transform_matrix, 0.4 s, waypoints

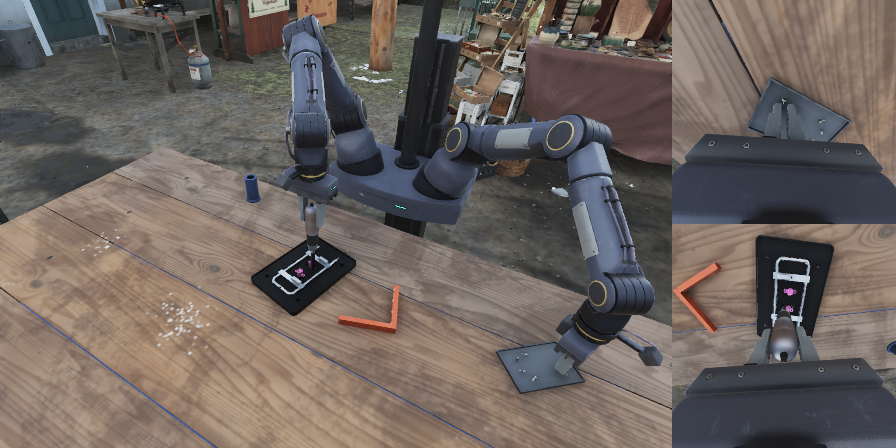R 525 -51 940, 0 0 -100, -4 -100 0, 34. L 514 551 787, 0 0 -100, 89 -46 0, 7. Base. Camera 1104 316 1474, -69 -36 -63, -48 88 2
right matrix: 0.999 -0.041 0.001 0.525 -0.041 -0.999 0.000 -0.051 0.001 0.000 -1.000 0.940; gripper: 0.034
left matrix: 0.460 0.888 0.000 0.514 0.888 -0.460 0.001 0.551 0.001 -0.001 -1.000 0.787; gripper: 0.007
base: 0.000 0.000 0.000

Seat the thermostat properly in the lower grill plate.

right matrix: 0.999 -0.041 -0.004 0.525 -0.040 -0.999 0.004 -0.051 -0.004 -0.003 -1.000 0.940; gripper: 0.000
left matrix: 0.460 0.888 0.000 0.514 0.888 -0.460 0.001 0.551 0.000 -0.001 -1.000 0.787; gripper: 0.009
